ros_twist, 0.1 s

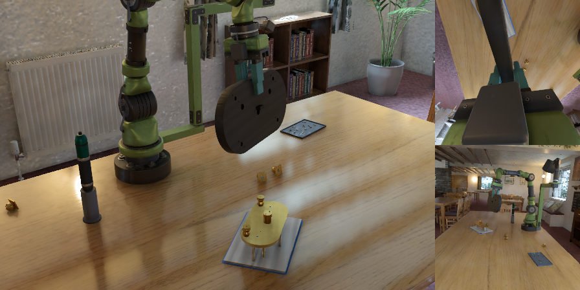R 366 121 332, 16 4 -99, -91 -37 -16, 27. Camera 1268 -612 718, -74 52 -42, 58 81 -2

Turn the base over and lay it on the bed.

twist: {linear: {x: 0.064, y: -0.056, z: -0.038}, angular: {x: 0.25, y: -0.66, z: -0.31}}
gripper: {position: 0.001}
